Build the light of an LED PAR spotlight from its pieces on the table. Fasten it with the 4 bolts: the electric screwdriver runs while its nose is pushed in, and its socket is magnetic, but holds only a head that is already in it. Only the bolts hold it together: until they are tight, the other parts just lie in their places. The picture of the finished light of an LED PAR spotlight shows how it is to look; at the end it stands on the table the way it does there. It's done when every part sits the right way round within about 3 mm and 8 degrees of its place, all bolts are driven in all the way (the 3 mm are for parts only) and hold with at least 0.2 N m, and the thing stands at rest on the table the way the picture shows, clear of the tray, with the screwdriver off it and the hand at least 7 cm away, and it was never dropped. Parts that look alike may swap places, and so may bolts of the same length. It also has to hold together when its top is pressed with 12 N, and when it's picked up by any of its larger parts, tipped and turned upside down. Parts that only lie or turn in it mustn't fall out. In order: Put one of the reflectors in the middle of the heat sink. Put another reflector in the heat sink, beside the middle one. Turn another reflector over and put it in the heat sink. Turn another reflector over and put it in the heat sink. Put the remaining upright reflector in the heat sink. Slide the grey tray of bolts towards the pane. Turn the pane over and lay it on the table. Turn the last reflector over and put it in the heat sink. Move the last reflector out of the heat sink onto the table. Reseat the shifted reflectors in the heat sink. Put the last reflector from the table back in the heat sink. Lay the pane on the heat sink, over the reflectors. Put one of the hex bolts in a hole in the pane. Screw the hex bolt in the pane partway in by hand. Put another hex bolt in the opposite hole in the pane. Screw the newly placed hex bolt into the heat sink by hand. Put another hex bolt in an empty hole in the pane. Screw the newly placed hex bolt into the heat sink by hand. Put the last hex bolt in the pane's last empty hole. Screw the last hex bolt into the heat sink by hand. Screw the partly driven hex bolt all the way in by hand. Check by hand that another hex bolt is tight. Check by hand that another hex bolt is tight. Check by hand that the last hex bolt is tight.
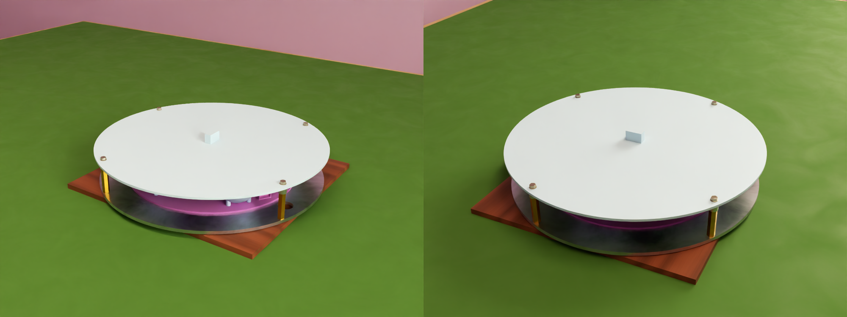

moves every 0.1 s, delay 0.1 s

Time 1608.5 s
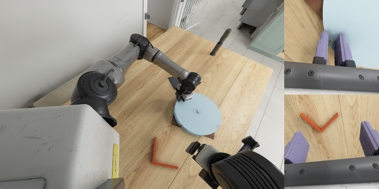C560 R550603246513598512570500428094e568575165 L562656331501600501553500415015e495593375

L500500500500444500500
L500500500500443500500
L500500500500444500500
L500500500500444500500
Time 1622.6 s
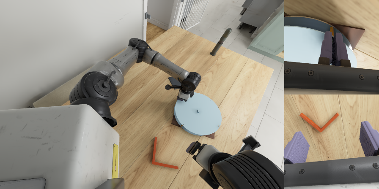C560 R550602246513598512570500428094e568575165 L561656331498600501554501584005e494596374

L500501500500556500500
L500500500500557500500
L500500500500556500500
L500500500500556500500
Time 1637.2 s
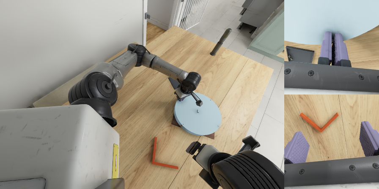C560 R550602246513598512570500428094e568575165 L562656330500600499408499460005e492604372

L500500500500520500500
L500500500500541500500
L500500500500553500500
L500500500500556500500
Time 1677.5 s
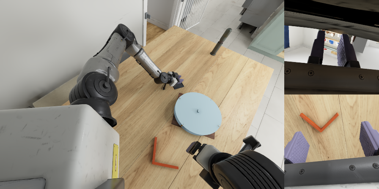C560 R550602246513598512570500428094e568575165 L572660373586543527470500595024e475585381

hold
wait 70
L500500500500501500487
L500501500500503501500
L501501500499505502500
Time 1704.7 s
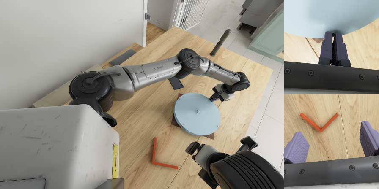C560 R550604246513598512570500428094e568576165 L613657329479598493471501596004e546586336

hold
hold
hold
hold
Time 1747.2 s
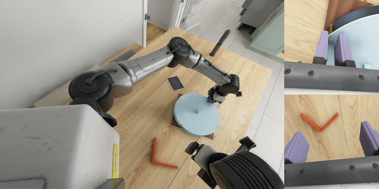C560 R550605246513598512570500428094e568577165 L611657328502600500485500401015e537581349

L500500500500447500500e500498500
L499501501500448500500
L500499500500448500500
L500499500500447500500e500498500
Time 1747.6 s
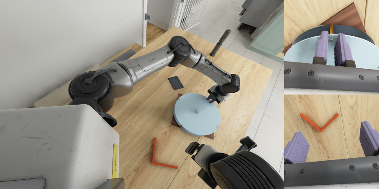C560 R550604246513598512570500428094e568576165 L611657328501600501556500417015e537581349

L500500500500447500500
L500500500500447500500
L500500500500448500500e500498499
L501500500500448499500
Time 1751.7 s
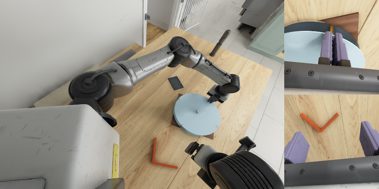C560 R550605246513598512570500428094e568577165 L611657328501600500556500417004e537581349

L501500500500556499500e500499500
L501500500500556500500
L501500500501556500500
L501500500500556499500e500500500
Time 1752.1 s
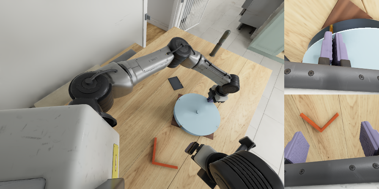C560 R550605246513598512570500428094e568577165 L611658328501600500479500402004e537582349

L501501500500556499500
L501501500500556500500
L500501500500556500500
L500501499500556500500e501499500
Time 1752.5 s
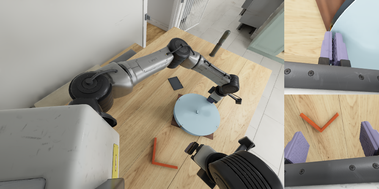C560 R550605246513598512570500428094e568577164 L611658327501600498415500447004e537583349

L500501499500557500500
L500501499500557500500
L500501499500556500500
L500500499500556500500e500499499
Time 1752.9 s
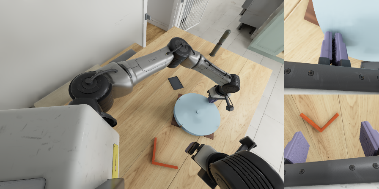C560 R550604246513598512570500428094e568577165 L610657327500600499403500525004e537582349

L500500499499556500500
L500500499499557500500
L500500499500556500500e500500500
L500500500500556500514
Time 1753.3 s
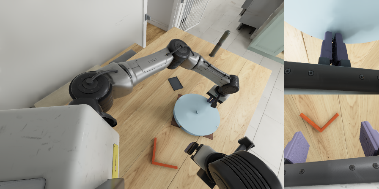C560 R550606246513598512570500428094e568577164 L610658328499600499451501587004e537583349

L500500500500542500511
L500500500500520500500
hold
hold
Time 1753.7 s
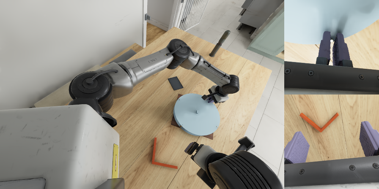C560 R550606246513598512570500428094e568577164 L610658328499600500487500599018e537584349

L500500500500500500500
hold
L500500500500486500500
L500500500500464500500e501498500
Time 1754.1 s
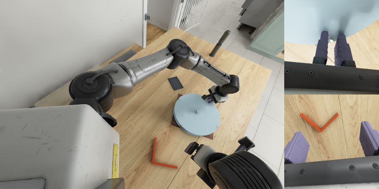C560 R550606246513598512570500428094e568577164 L610658328499600500480500598015e537584349

L500501500500449500500
L500500500500444500500
L500500500500444500500e500498501
L499500500500444500500
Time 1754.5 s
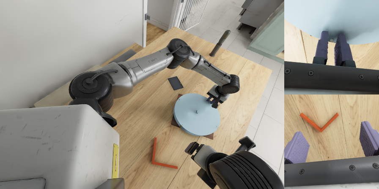C560 R550604246513598512570500428094e568577165 L610658327500600498418500557015e537582349

L500499500500444500500
L500499500500444500500e500498500
L500501500500444500500
L500500500500444500500
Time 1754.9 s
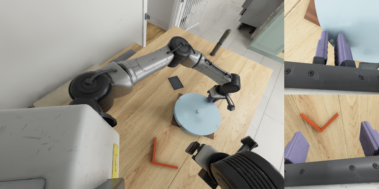C560 R550604246513598512570500428094e568576165 L611657327501600498402500481015e537581349

L500500500500444500500e500498499
L500500500500443500500
L500500500500444500500
L500501500500444500500e500500500
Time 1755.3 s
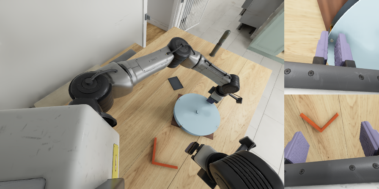C560 R550605246513598512570500428094e568577164 L611658327501600499446500416015e537582349

L500500500500444500500
L501499500500444500500
L500500500500444500500e500498500
L499501500500443500500
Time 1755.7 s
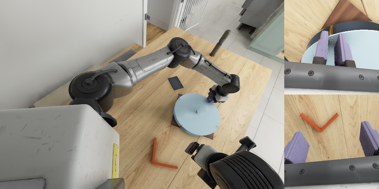C560 R550605246513598512570500428094e568577165 L611658328501600500523500403015e537582349

L500500500500444500500
L500500500500444500500e500498500
L500500500500444500500
L500500500500443500500
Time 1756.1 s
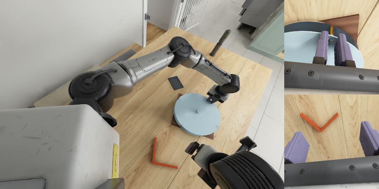C560 R550604246513598512570500428094e568576165 L611657328501600501586500449015e538581349

L500500500500443500500e500498500
L500500500500444500500
L501499500500444500500
L500500500500444500500e500498499
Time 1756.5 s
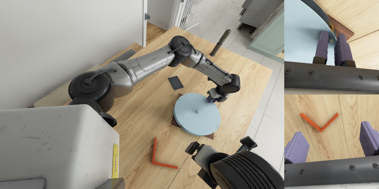C560 R550604246513598512570500428094e568576165 L611657328499600501596500527015e538580349

L500500500500457500500
L500500500500479500500
hold
hold
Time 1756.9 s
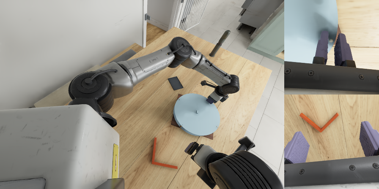C560 R550605246513598512570500428094e568577164 L610658328499600500579501562015e538581348

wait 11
L500500500500500500485
hold
hold
hold
hold
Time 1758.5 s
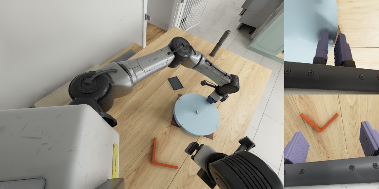C560 R550605246513598512570500428094e568577164 L610658328499600500579501561007e538581348

hold
L500500500500502500500
L500500500500518500500
L500500500500539499500
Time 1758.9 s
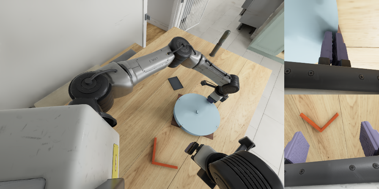C560 R550605246513598512570500428094e568577164 L610658328499600500581501559005e538581348

L500500500500553499500
L500500500500556500500e501499500
L500500500500556500500
L500500500500556500500
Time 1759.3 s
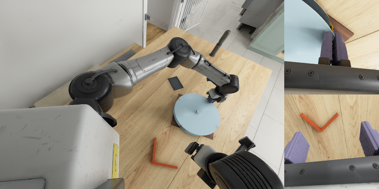C560 R550605246513598512570500428094e568577165 L611658328500600501599500489004e537581349

L500500500500557500500
L500500501501556500500e501499499
L500500501500556500500
L500500500500556500500
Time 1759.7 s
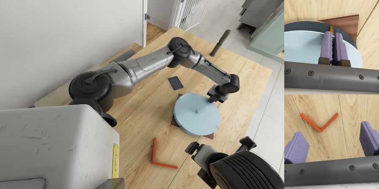C560 R550605246513598512570500428094e568577165 L611658328502600501561499421005e537582349

L500500500500556500500e500500500
L500500500501556500500
L500500500501556500500
L500500500500556500500
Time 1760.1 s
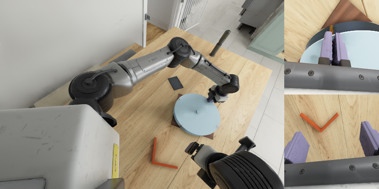C560 R550605246513598512570500428094e568577165 L611658328502600500486500401004e537582349

L500500500500557500500e500499500
L500500500500557500500
L500500500500557500500
L500500500500556500500e500500500
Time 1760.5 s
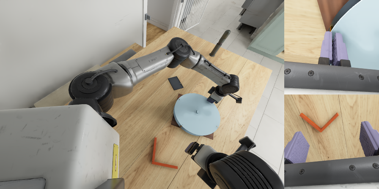C560 R550605246513598512570500428094e568577164 L611658327501600498418500442004e537583349

L500500500500556500500
L500500500500556500500
L500500500500556500500e500500500
L500500500500556500500
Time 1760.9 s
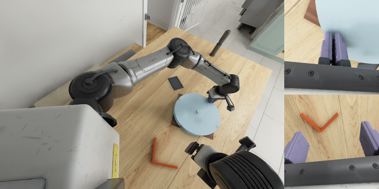C560 R550605246513598512570500428094e568577165 L610658327500600498402500519004e537583349

L500500500500556500500
L500500500500557500500e500499500
L500500500500556500500
L500500500500555500515
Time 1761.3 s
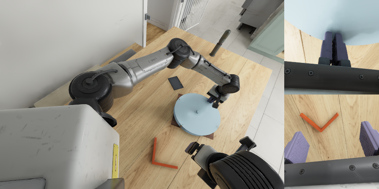C560 R550604246513598512570500428094e568577165 L610658328499600499446500584004e537582349

L500500500500538500511
L500500500500517500500
hold
hold
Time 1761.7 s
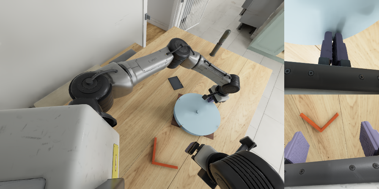C560 R550604246513598512570500428094e568577165 L610657328498600500487500599006e537583349

hold
L500500500500498500500
L501500500500482500500e501497499
L501500500500461500500
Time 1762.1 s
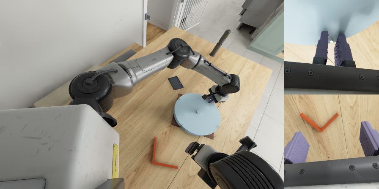C560 R550604246513598512570500428094e568577165 L610657328498600499484500599015e537582349

L501499500500447499500
L499500500500443500500e499499501
L499500500500443500500
L501500500500444500500
